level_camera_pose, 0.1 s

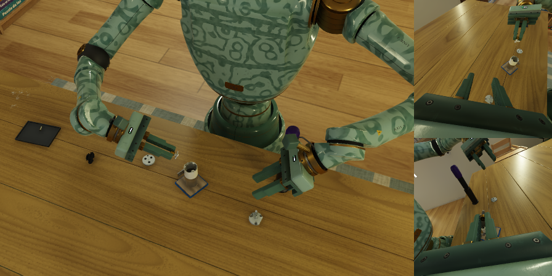R -106 831 659, 90 38 -21, -29 17 -94, 10. L 104 792 530, -77 63 -4, 9 18 98, 41. Base. Camera 989, -1 76 65, 100 1 0
R473708415590538479471517406010 L526698383423563496509518598041 B500500500

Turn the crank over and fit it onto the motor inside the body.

R479704407593525474468523408009 L524696381416555501518525595041
